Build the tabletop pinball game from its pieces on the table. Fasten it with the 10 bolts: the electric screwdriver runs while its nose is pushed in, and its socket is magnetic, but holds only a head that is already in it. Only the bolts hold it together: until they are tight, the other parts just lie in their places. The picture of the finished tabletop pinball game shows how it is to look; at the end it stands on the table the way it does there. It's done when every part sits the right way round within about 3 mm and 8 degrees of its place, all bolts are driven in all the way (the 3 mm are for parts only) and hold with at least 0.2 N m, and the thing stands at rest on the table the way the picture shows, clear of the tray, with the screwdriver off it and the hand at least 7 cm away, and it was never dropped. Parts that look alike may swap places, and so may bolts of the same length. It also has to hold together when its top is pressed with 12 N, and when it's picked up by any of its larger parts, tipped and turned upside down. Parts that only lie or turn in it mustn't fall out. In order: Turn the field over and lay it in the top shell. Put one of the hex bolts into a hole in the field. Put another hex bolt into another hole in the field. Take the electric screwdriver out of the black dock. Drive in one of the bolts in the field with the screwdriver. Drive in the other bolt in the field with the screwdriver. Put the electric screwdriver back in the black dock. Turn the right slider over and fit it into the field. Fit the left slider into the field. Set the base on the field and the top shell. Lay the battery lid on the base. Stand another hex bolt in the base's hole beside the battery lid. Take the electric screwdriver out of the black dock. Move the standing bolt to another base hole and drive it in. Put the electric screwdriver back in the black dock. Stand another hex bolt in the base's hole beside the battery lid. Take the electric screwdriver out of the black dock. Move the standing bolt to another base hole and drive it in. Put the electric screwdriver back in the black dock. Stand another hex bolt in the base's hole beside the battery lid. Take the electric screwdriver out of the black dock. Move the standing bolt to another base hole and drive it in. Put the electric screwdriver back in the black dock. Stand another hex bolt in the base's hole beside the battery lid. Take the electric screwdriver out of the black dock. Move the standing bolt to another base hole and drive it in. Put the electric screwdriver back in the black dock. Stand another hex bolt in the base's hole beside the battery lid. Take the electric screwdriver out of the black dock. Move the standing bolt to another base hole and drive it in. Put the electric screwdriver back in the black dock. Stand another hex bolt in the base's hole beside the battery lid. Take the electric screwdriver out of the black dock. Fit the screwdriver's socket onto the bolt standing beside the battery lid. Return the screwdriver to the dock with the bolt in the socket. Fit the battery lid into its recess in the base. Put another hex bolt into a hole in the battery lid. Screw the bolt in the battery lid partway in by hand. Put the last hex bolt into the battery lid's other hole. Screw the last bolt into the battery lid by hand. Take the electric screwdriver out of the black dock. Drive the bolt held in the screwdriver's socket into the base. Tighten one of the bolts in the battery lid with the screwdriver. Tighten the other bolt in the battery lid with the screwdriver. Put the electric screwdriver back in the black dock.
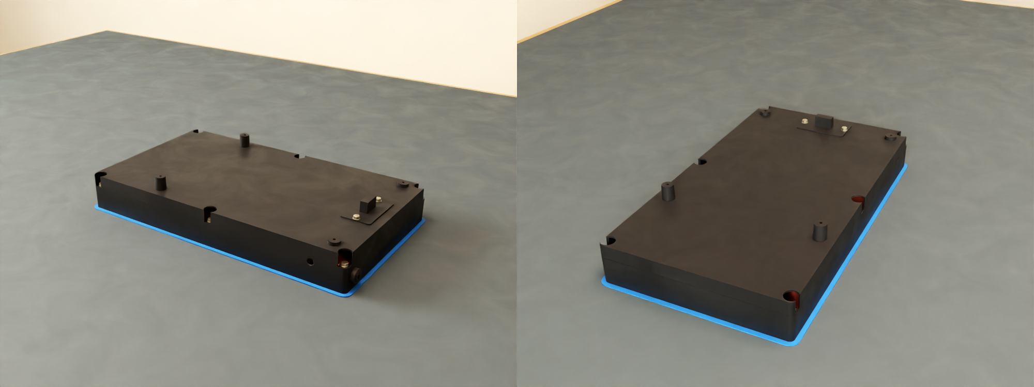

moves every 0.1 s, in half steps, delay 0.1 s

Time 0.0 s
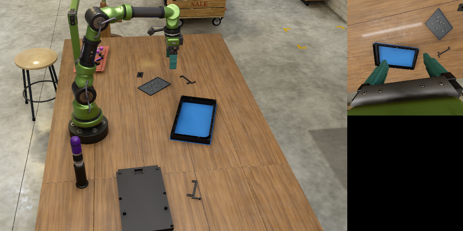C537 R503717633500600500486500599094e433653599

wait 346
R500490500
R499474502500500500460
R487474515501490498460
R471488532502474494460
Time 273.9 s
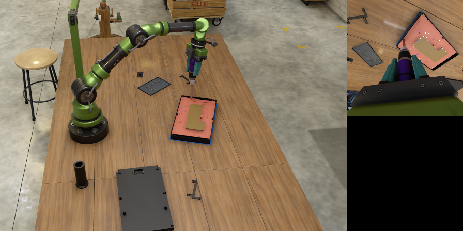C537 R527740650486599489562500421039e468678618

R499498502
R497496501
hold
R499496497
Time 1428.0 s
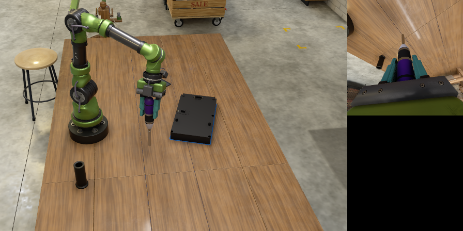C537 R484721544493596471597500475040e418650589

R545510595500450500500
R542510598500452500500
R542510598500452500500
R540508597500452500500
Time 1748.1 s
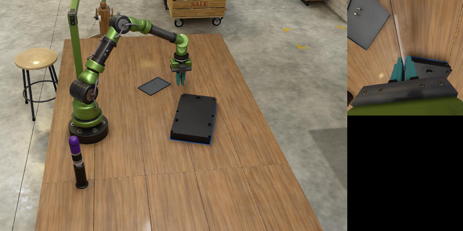C537 R514763662500600499597500524011e450673634

R484500516500442500500
R484500516500444500500
R483500513500444500500
R483502513500442500500
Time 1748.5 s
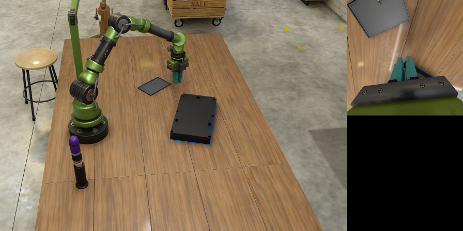C537 R511763666501600499578500563011e449672632

R484502516500442500500
R484500516500444500500
R484500516499444502500
R485500514499442502500
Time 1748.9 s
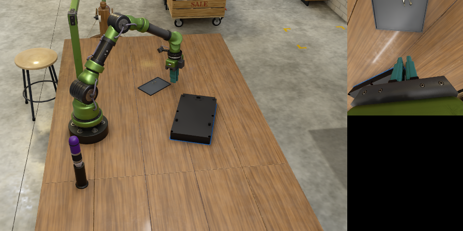C537 R507763669501600500543500590011e449670630

R485500514500442500500
R483500513500442500500
R482500515500442500500
R482500515502444501500
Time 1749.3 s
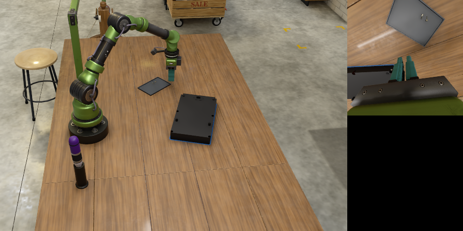C537 R504763672501600499500501600011e449670629

R482500515500444500500
R482498515500442500500
R484498516500442500500
R484500516500444500500
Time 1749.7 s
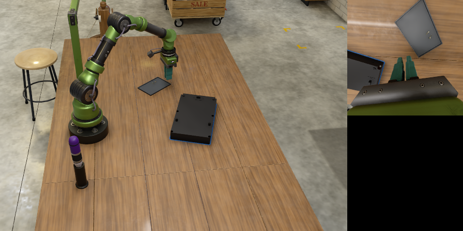C537 R500763676501600500457500590011e450669628

R484500518500444500500
R484500516499442502500e499502504
R484500516499442502500
R482500515500442500500
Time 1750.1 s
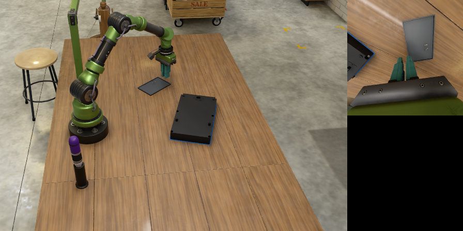C537 R496763679500600500423500563011e450669628

R484500516500442500500
R485500514500444500500
R485502514500444500500
R482502515500442500500
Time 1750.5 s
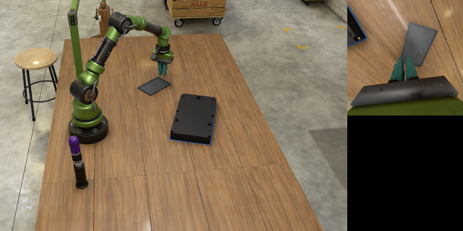C537 R493763683500600500403500525011e451669628

R482504515500442500500
R483504513500442500500
R485504514500444500500
R483504513500444500500
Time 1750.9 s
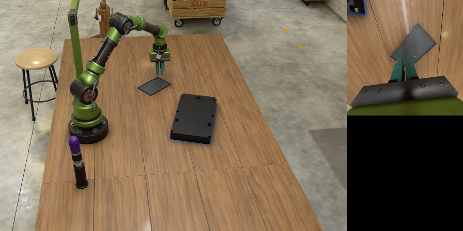C537 R489764686500600500402500480011e452670627

R482506515500442500500
R482506515500442500500
R484508516500442500500
R484508516500444500500
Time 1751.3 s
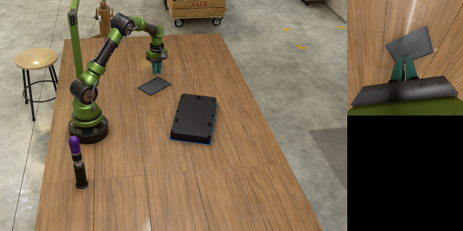C537 R485765689500600500420500440011e453671628

R484510516500444500500
R485510514500444500500
R487512513500450500500
R487512513500456500500
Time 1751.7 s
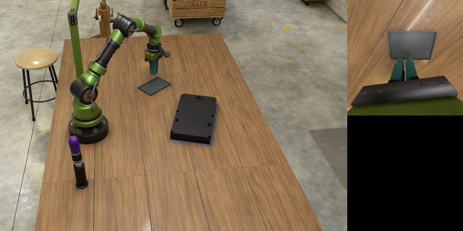C537 R482767692500600500452500412011e455673629

R491518510502464501500
R494528506502476501500
R497530503500488500500
R497526503
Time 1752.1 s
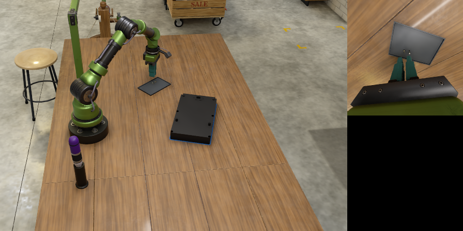C537 R480772694500600501474501404011e457675630

R497516501
hold
hold
hold
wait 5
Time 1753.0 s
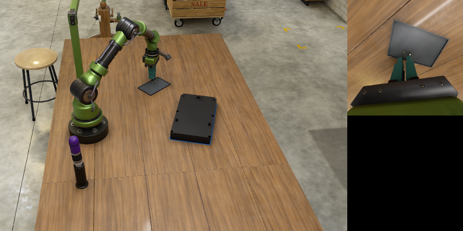C537 R479775694500600501474501403011e457677631

hold
hold
hold
hold
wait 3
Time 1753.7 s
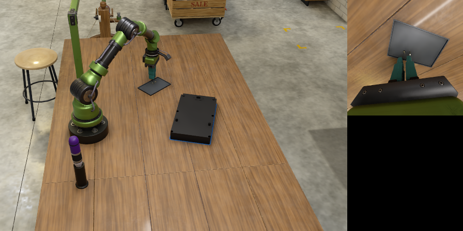C537 R479775694500600501474501403011e457677631

hold
hold
hold
hold
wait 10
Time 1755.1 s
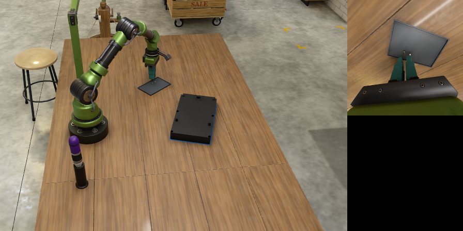C537 R479775694500600500474501403011e457677631

hold
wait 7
R509502497500498500500
R521508492500496500500
R530514491500494500500
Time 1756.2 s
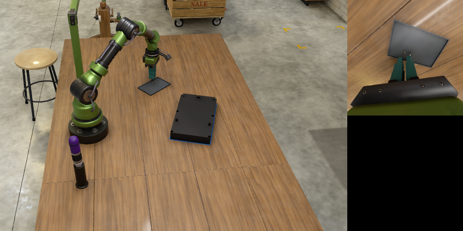C537 R480775694500600501475501403011e458677631

R537518491500492500500
R527520494500494500500
R509520499
R501516503
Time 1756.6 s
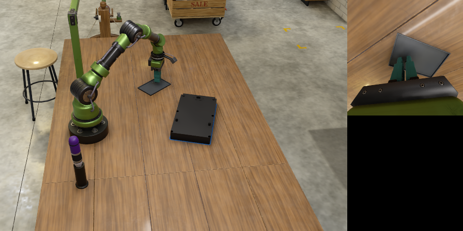C537 R487779692500600500479500402011e461680631

R499510502
R500504500
hold
hold
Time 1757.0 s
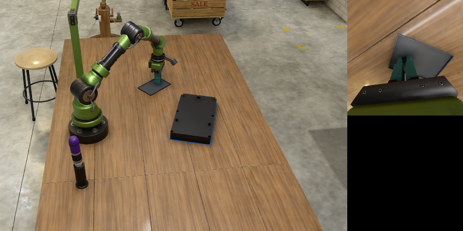C537 R487781693500600500479500402011e462682632

hold
hold
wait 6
R497502501
hold
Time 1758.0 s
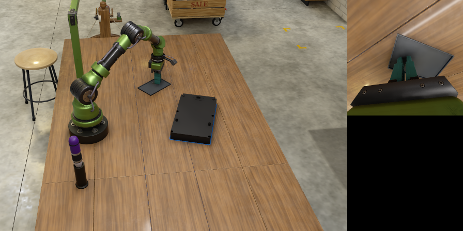C537 R487781693500600500479500402011e462682632

hold
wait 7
R500502500500500500489
hold
hold
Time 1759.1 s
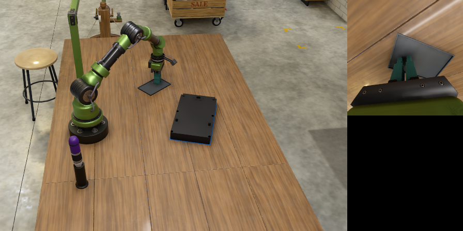C537 R486781693500600500479500402011e462682632

hold
hold
hold
hold
hold
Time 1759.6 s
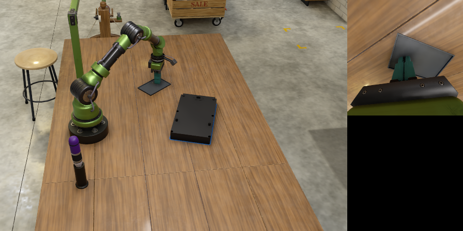C537 R486781693500600500479500402006e462682632

hold
hold
hold
hold
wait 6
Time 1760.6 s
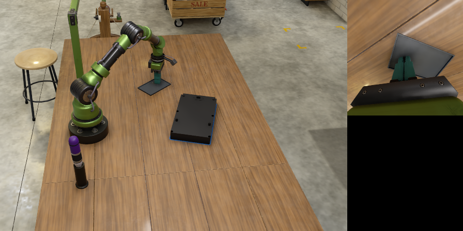C537 R486781693500600500479500402006e462682632

hold
hold
hold
hold
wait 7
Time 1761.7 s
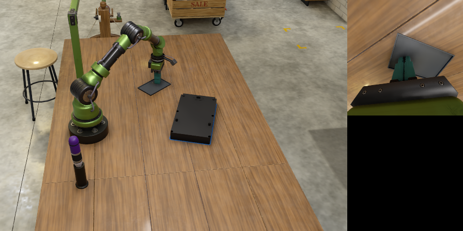C537 R486781693500600500479500402006e462682632

hold
hold
hold
hold
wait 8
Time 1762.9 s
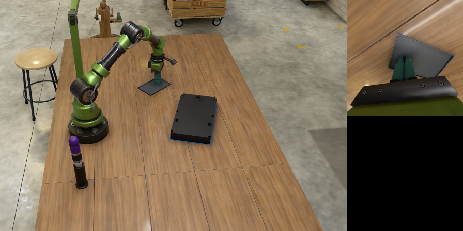C537 R486781693500600500479500402006e462682632

hold
hold
hold
hold
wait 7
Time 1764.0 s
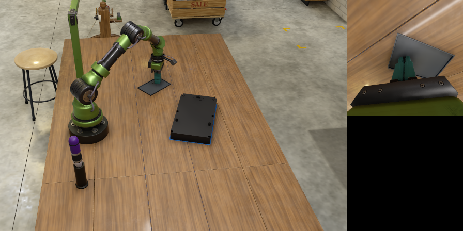C537 R486781693500600500479500402006e462682632

hold
hold
hold
hold
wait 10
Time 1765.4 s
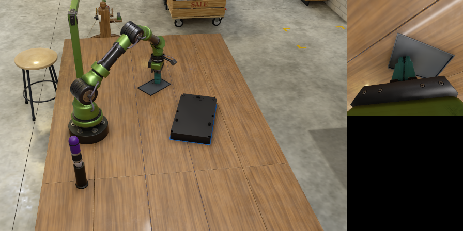C537 R486781693500600500479500402006e462682632

hold
hold
hold
hold
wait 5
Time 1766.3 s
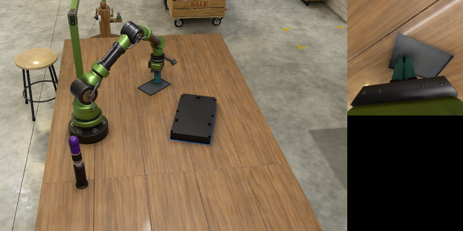C537 R486781693500600500479500402006e462682632

hold
hold
hold
hold
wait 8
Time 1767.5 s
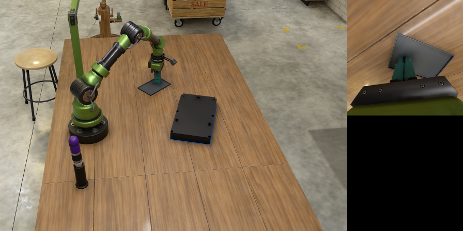C537 R486781693500600500479500402006e462682632

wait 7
R501492498
R501476496501500498500
R508458488501502492500
R519446475499502483500
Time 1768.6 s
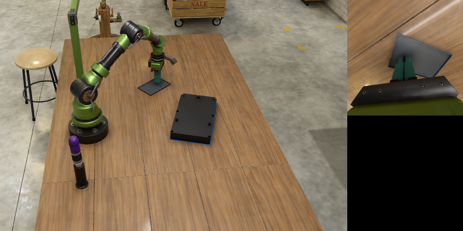C537 R486779692501600501479501402006e461680631

R533438458497504472500
R542436442497506459500
R548444431495506450500
R552458424493506445500
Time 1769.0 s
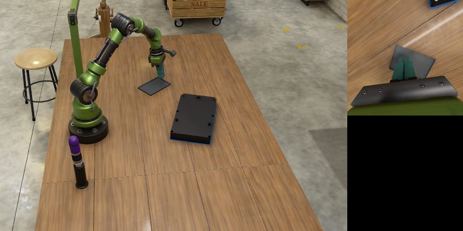C537 R493766684522598499477505403006e452669625

R555472421491506444500
R553484421491506444500
R553490422488504446500
R553490422488502446500
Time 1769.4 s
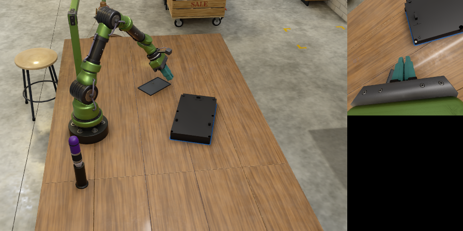C537 R505759667559580493476509403006e439661622

R553492421486502447500
R549494421485502449500
R542496429486502451500
R536502440486500458500
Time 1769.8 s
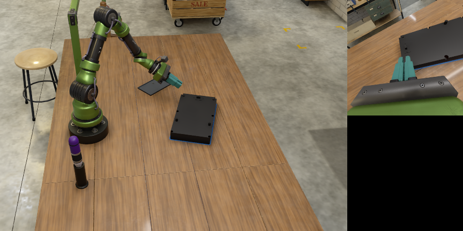C537 R516758649585550485478509403006e437663628

R529512455488500467500
R521522469490500478500
R512524483495500488500
R504524493
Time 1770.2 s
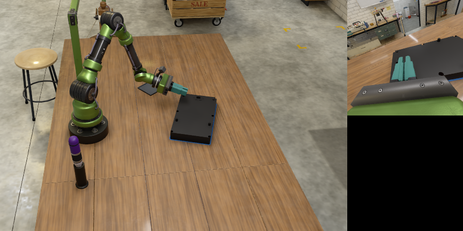C537 R523760639595526482479506402006e442673639

R503516499
hold
hold
hold
